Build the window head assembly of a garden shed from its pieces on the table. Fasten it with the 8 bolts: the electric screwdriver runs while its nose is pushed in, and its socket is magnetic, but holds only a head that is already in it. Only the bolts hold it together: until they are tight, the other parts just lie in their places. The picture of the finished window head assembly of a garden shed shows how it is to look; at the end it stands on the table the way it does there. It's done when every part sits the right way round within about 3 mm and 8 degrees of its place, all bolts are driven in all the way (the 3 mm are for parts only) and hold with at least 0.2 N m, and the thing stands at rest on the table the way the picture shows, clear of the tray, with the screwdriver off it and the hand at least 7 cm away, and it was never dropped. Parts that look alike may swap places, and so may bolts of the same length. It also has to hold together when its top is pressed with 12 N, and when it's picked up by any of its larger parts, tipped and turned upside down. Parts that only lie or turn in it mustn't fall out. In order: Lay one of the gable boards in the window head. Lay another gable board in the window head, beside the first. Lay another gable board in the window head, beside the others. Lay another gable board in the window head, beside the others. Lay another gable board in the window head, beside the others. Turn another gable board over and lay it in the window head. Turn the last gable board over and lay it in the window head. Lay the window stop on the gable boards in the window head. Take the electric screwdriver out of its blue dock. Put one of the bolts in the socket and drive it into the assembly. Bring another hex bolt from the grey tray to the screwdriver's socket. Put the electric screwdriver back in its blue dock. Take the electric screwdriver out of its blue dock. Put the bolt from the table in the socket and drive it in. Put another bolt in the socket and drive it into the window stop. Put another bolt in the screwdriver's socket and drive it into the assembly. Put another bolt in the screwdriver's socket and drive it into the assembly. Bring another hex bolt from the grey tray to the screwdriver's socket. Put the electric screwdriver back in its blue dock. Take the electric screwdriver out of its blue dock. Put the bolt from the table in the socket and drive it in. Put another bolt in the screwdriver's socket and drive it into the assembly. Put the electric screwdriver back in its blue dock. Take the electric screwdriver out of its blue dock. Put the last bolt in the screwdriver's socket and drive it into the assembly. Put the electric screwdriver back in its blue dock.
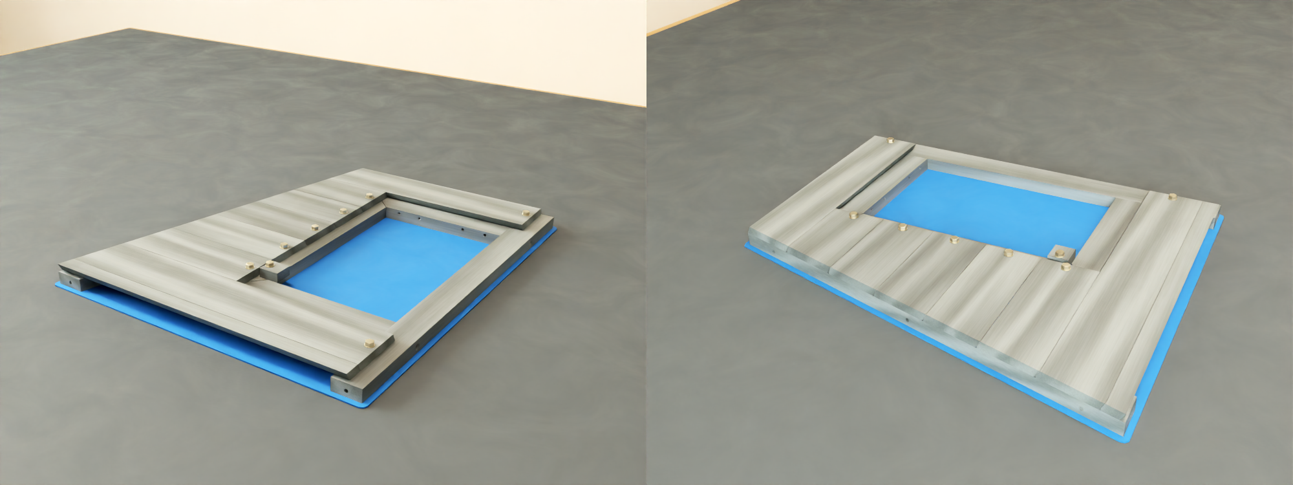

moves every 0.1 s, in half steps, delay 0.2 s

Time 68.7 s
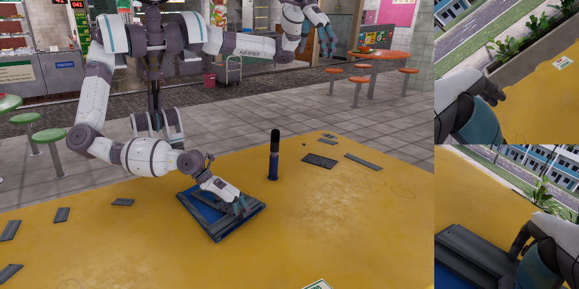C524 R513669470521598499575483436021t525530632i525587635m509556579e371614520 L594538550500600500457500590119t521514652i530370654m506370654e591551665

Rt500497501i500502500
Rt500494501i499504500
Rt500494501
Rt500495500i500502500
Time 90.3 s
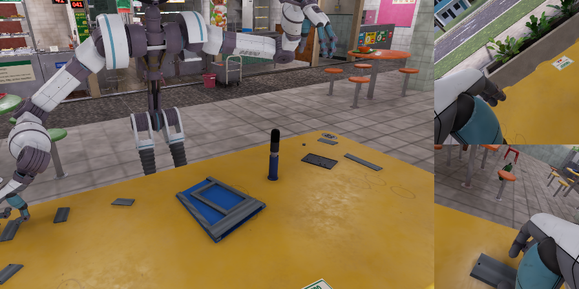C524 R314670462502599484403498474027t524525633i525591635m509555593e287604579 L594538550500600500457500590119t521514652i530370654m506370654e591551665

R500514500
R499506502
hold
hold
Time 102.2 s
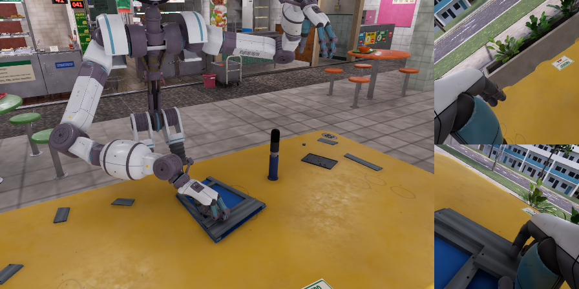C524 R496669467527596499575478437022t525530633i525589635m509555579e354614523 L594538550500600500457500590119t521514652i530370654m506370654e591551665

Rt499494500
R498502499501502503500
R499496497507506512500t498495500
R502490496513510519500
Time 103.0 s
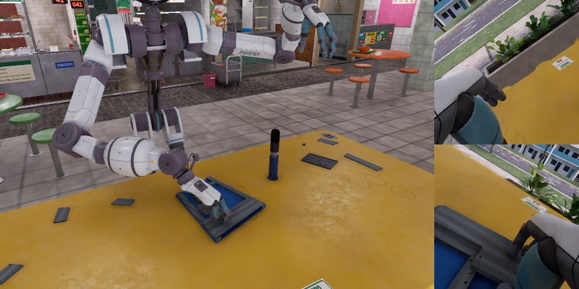C524 R496668466511599507571497430029t524523633i525591635m509554583e362612519 L594538550500600500457500590119t521514652i530370654m506370654e591551665

Rt500503500
Rt500499500
Rt500502499i500496498m500500498
Rt501509497i502490496m500499496
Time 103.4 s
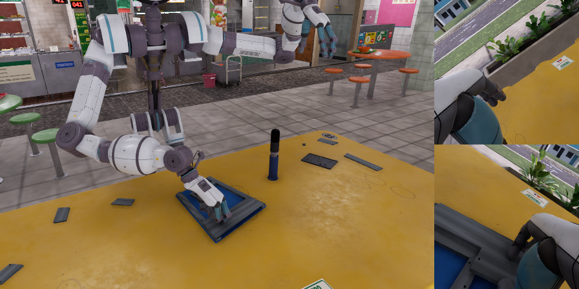C524 R496667466510599508570499429022t524528633i525587635m509554593e363611518 L594538550500600500457500590119t521514652i530370654m506370654e591551665

Rt502516495i503484494
R500500500t502519494i503483493m500500496
Rt501515496i502487496m500500496
Rt500509498i501492499m500500496
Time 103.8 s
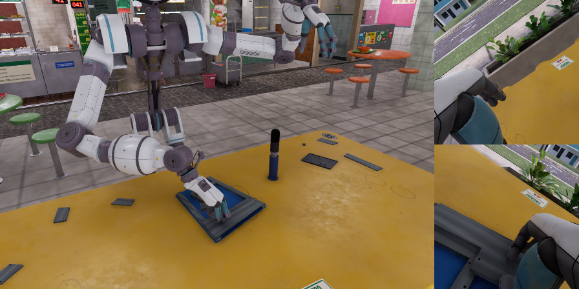C524 R496667466510599508570499429004t526539630i528574630m509554589e363611518 L594538550500600500457500590119t521514652i530370654m506370654e591551665

Rt500503501i500497502m500500496
Rt499503501i500497502m500500496
Rt498493505i498509506m500500507
R500502500
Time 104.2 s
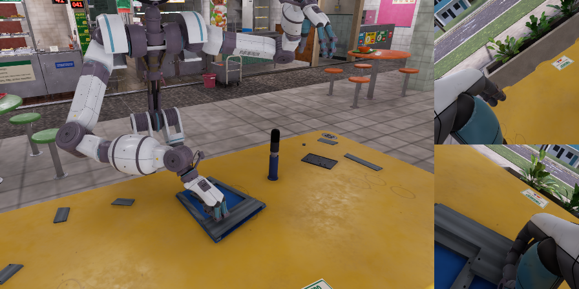C524 R496667466510599508570499429000t526549629i528566630m509554583e363611518 L594538550500600500457500590119t521514652i530370654m506370654e591551665

R500506500
Rm500500503
Rm500501502
hold
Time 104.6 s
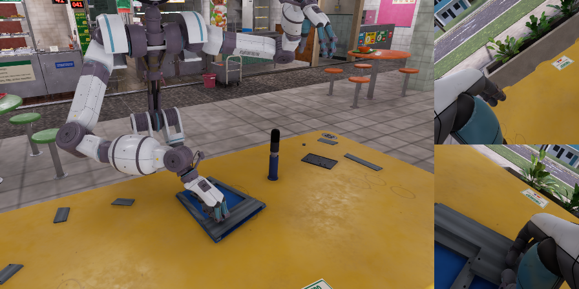C524 R496668466510599508570499429001t524543633i527574635m509554591e363611519 L594538550500600500457500590119t521514652i530370654m506370654e591551665

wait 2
R500502500
R502508501
R502512501
R502516501
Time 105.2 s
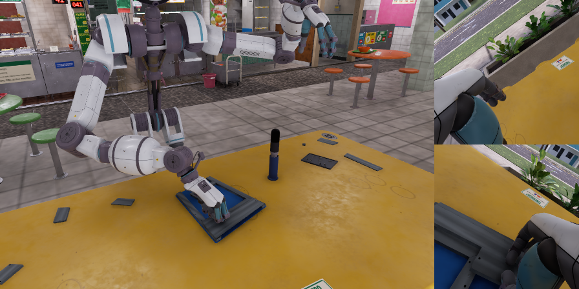C524 R496668466510599508570498429002t524542633i527574635m509555593e363612519 L594538550500600500457500590119t521514652i530370654m506370654e591551665

hold
R500512500
Rt500499501
R497510501i499502502
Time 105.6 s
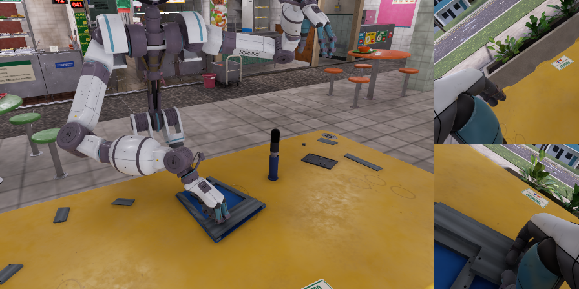C524 R496669466510599507570498429002t524542632i527574634m509555593e364612519 L594538550500600500457500590119t521514652i530370654m506370654e591551665

R496508500t500499502
R501508498
R504508500
R503508504i499502502
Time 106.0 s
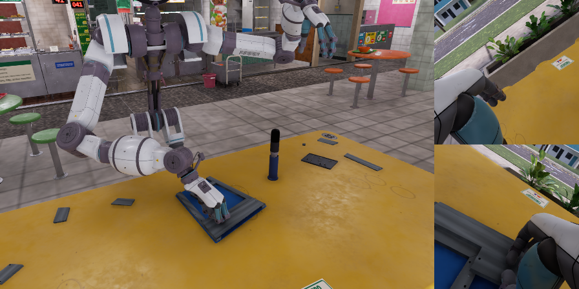C524 R496669466510599507570498429002t524542633i527574635m509555593e364612519 L594538550500600500457500590119t521514652i530370654m506370654e591551665

R500508504t501499502
Ri499502502
R500508500t501498502
hold
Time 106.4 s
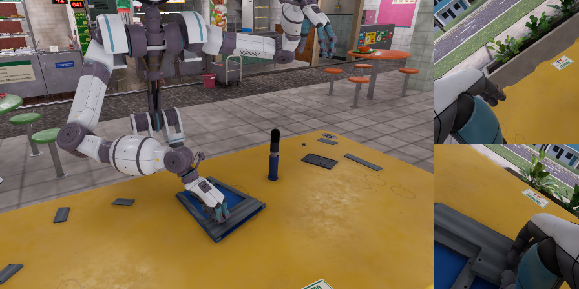C524 R496668466510599507570498429002t524543633i527575636m509555593e364612519 L594538550500600500457500590119t521514652i530370654m506370654e591551665

R500508500
hold
Rt501497501
Re521550550
R499506502i500503501
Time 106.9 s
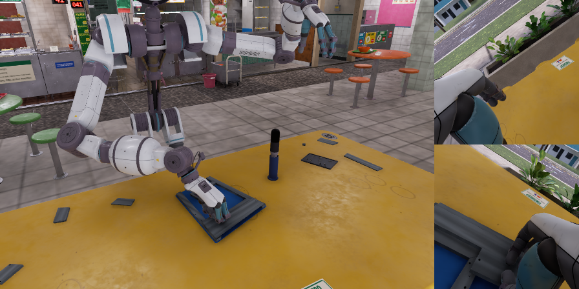C524 R497668466510599507570498429002t524542634i527574636m509555593e364612519 L594538550500600500457500590119t521514652i530370654m506370654e591551665

R498500504t500499500i500500499
R500490496t499500500
R497478483i500498499
R492466470t499502499
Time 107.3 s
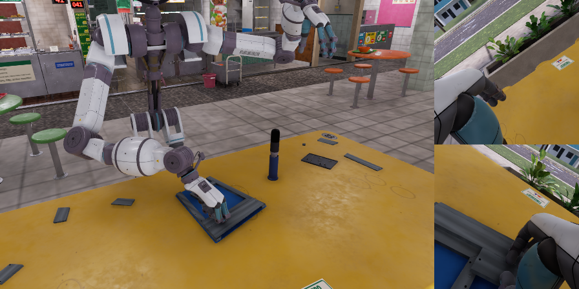C524 R496667465510599508570499429005t524540634i526576636m509555593e366618524 L594538550500600500457500590119t521514652i530370654m506370654e591551665

R487462456
R485466451
R488474459
R492486474
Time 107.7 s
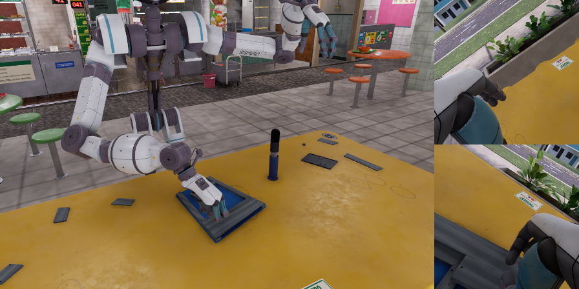C524 R494659456510599508570499429003t524542633i526575636m509555593e366613520 L594538550500600500457500590119t521514652i530370654m506370654e591551665

R497492488
hold
hold
hold
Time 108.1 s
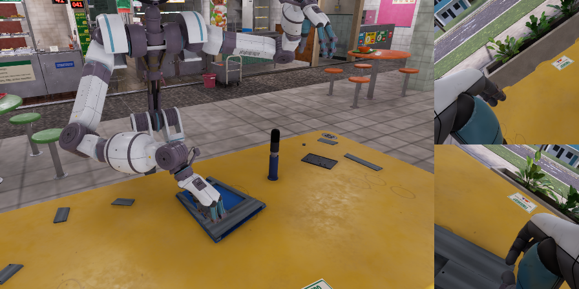C524 R493658454510599508570499429003t524542633i527575636m509555593e366612518 L594538550500600500457500590119t521514652i530370654m506370654e591551665

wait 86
Li499500500m500503500
Li497500500m500524497
Li494500500m501558479
Li493500499m502568450
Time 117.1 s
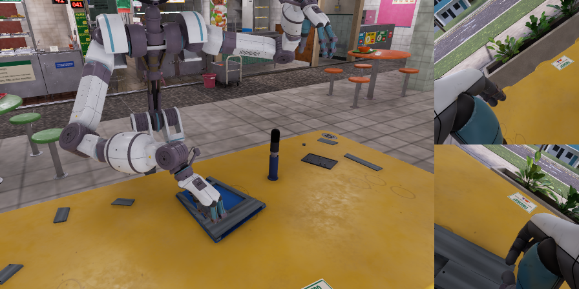C524 R493658454510599508570499429003t524542633i527575636m509555593e366612519 L594538550500600500457500590119t521514652i529370654m506377654e591551665

Lm502548445
Lm502519461
hold
Lm500500495
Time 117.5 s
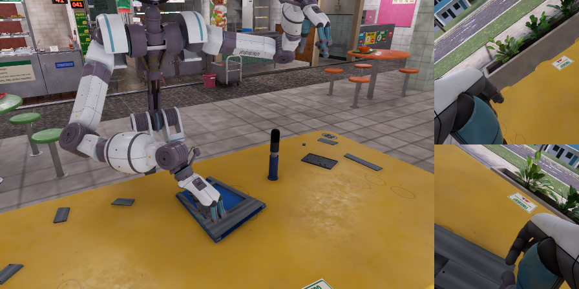C524 R493658454510599508570499429003t524542633i527575636m509555593e366612519 L594538550500600500457500590084t521514652i522374654m508444602e591551665

Lm500500498
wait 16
Lt500498501i499502501
R500496500 L503504504t500495501i499506500
R498488499 L505510509500496500500t500492501i500509500
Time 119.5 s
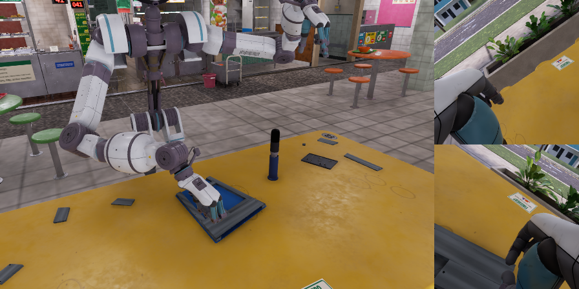C524 R493658454510599508570499429003t524542633i527575636m509555593e366612519 L594538550500600500457500590083t521514652i522375654m508446593e591551665

R498472499 L512524517497490501500t500489501i500510500
R494460499 L518534524496484503500t500488501i500510500
R480460504499500502500 L520538527496482503500i500510500e490470573
R468464507 L520536527497482501500t500495499i500511497e489438585
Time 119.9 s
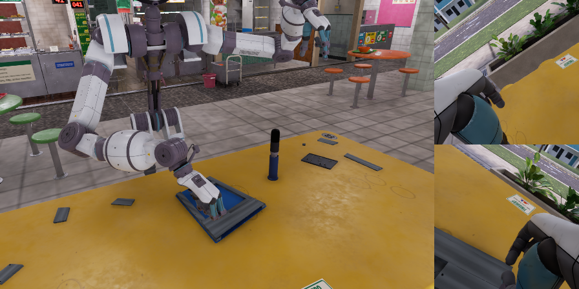C524 R492651453510599507570498429003t524542633i527575636m509555593e365610517 L597544554499600499449501586061t522499654i521389655m508446593e590550674

R461468508499500502500 L520536527496482500500t500494499i501511491e482402595
R459470507499500502500 L517534526496482500500t500492500i502510486
R455474507498500504500 L518534524497484501500t500492498i503509484e470364577
R452490513e454492498 L518540522496484503500t500490492i501503492e472386555
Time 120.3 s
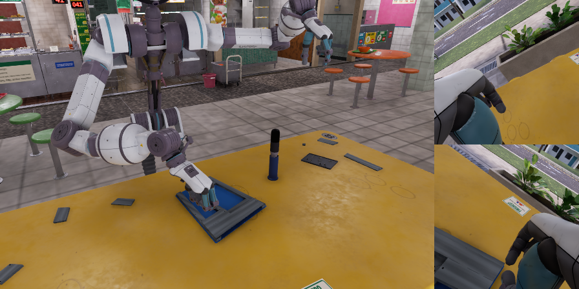C524 R484644455509599506570498429003t524542633i527575636m509555593e358607517 L602552560499600497438502578046t522492653i523404643m508446593e586531693

R454482505499500502500 L523536522495482502500t502489485i501503495
R439504518502498505500 L526558530496478505500t502489482
R427462505 L537542544493472501500t501496490
R406480516498500504500 L536568555495468502500t500496493
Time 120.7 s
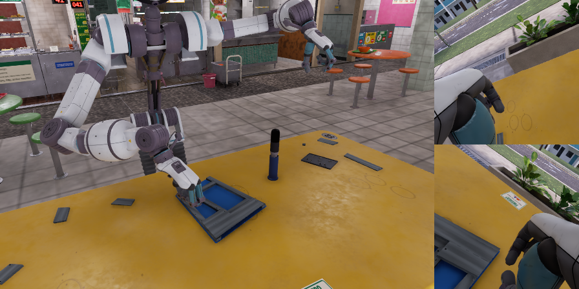C524 R473642457507600505571499429002t524542633i527575636m509555593e346606518 L606560564498600494429503570031t524479640i525408636m508446593e580511702

R402490520 L533574556496468503500t499500502i500502499
R404484517498500504500 L537570553496468503500t500497502i501505499m500500497
R403486514 L543574549496468503500t500494501i501507498m500501496
R403486514500500504500 L541576548496470503500t501493498m500500496
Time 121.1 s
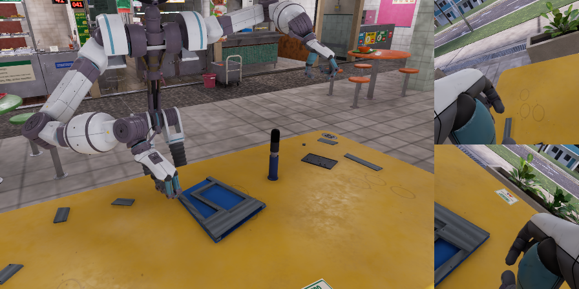C524 R453638461505600503571498429002t524542633i527575636m509555593e327600523 L614575576498599490414503551027t523476637i525411635m508446592e575500708

R403484514500500504500 L539574549499470502500t501501496i499496501m500500503
R404482517498498504500e410440526 L535572552499468502500e500494496
R406482516 L536574555499468502500
R415484515501500503500 L533572556500468500500
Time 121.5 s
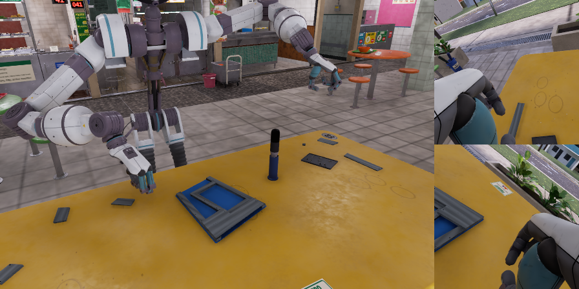C524 R432635464502600501571499429002t524542633i527575636m509555593e307589529 L623591586498599487405502530024t524473633i525411635m508446592e574498708

R427484514500500504500 L532570555500468500500
R446488512 L533572556500468500500
R463490509 L533572556500468500500
R476494504 L531572557500468500500
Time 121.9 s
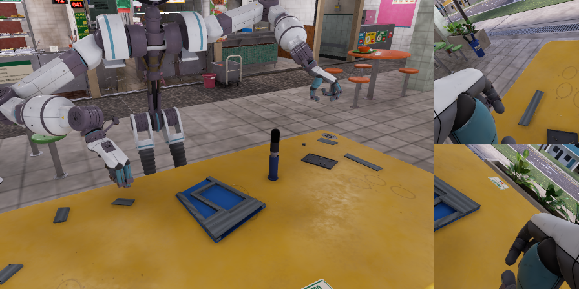C524 R415631467500600500571500430002t524542633i527575636m509555593e293577535 L631608600501599485400501503027t524475633i525409635m508446593e575501708

R487496500 L530570558500468500500
R493498501 L531568557502468501500
R497500501499500502500 L530566554502468501500
L528568553501466498500
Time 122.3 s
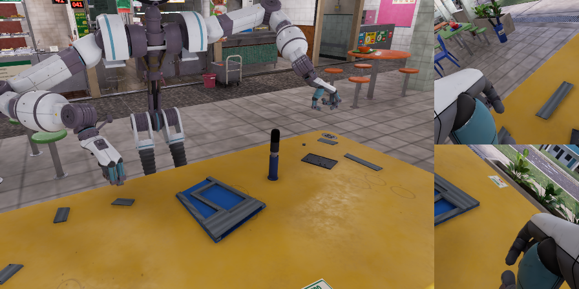C524 R412630468500600500571500430002t524542633i527575636m509555593e290573536 L638623613503599485402500479027t524475633i525409635m508446593e577505707

L530566554501466498500
L529566551503466499500
L527562546503466499500
L525560541501464498500
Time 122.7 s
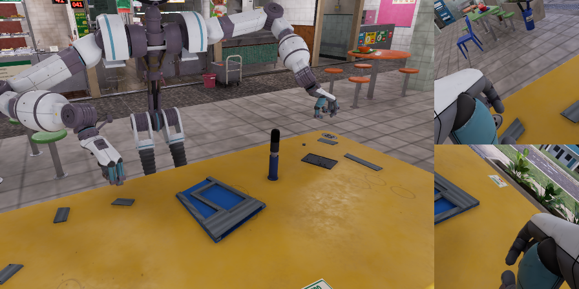C524 R412630468500600500571500430002t524542633i527575636m509555593e290573536 L644636623507599486409500458027t524475633i525409635m508446593e580513704

L522558537502464496500
L520558534502466496500
L518558526501470498500
L514552518501478498500
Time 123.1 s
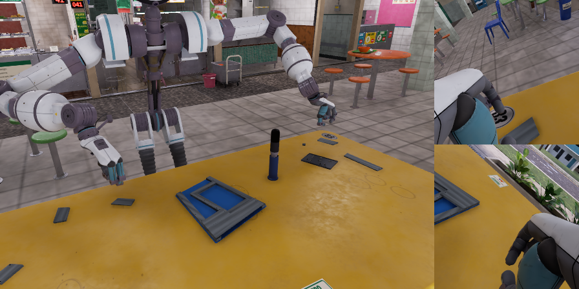C524 R412630468500600500571500430002t524542633i527575636m509555593e290573536 L649649632511599489423502436027t524475633i525409635m508446593e583524700

L505544509503488499500
L501530503
R500500500 L500516500501500498500
L500506500
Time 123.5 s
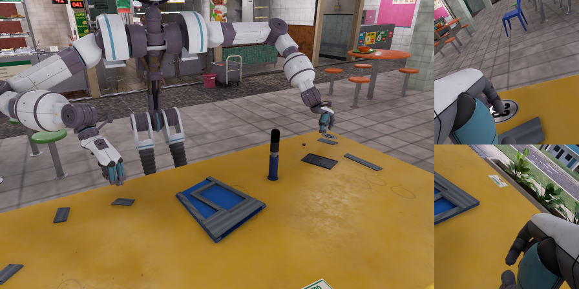C524 R412630468499600500571500430002t524542633i527575636m509555593e290573536 L651658634513599491431502428027t524475633i525409635m508446593e584532697

hold
L500502500
hold
hold
